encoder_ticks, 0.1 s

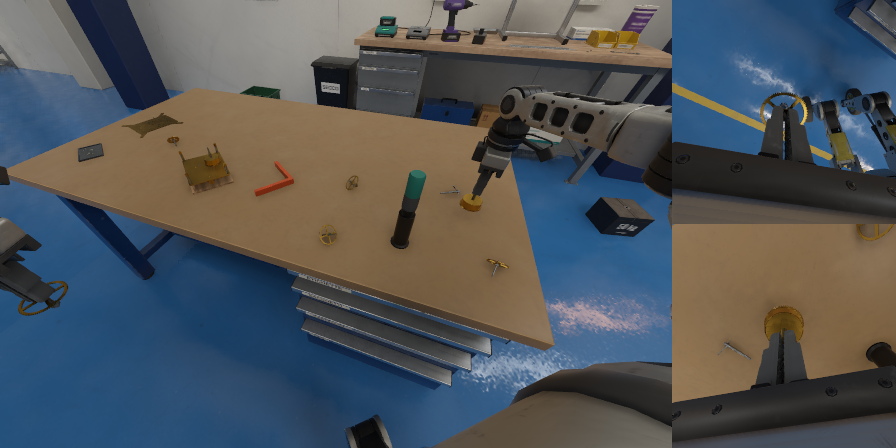R joints 85 63 -95 55 94 -80 131, 480 -542 112, 1 0 -100, -65 76 0, 4. L joints 79 63 -72 107 88 -99 19, 421 300 195, -1 -1 -100, -40 -92 1, 4. Torso joints 387. Base. Head -20 45. Camera 117 -27 502, 67 -24 -71, -34 -94 0
3015,2766,963,2669,3118,1134,3533,4,2948,2768,1229,3263,3054,922,2268,4,387,0,0,2048,1825,2561

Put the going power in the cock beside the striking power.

3031,2770,970,2675,3112,1113,3537,0,2948,2768,1229,3263,3055,922,2268,0,387,0,0,2048,1826,2561
